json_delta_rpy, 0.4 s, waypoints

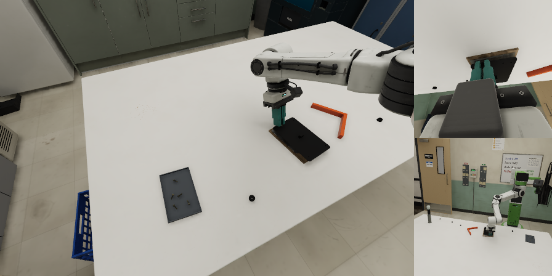R 820 -276 37, -42 -5 -91, 11 -99 1, 9. Base. Head -25 52. Camera 510 163 534, 56 -26 -79, -42 -91 0

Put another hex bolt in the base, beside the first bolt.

{"arm": {"position": {"x": 0.2, "y": -0.2, "z": 2.5}, "rotation": {"roll": 0.3, "pitch": -0.3, "yaw": 0.1}, "grip": 0.14}, "base": {"forward": 0.0, "left": 0.6, "turn_left": 0.0}, "head": {"pan": 0.8, "tilt": 0.6}}
